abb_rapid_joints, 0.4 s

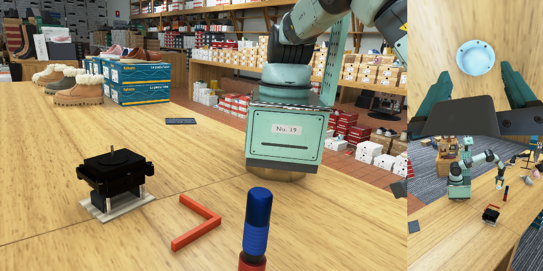R joints -97 66 23 77 -31 43 -9, -202 510 58, 0 0 -100, 65 76 0, 73. Camera 81 870 389, 17 -93 -32, -98 -19 4
MoveAbsJ [-96.9,66.1,23.0,77.3,-31.4,43.1,-8.6], vmax, fine, tool0;
g_MoveTo 73.1;

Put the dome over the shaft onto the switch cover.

MoveAbsJ [-97.6,69.7,22.2,74.6,-31.9,41.7,-8.5], vmax, fine, tool0;
g_MoveTo 68.0;
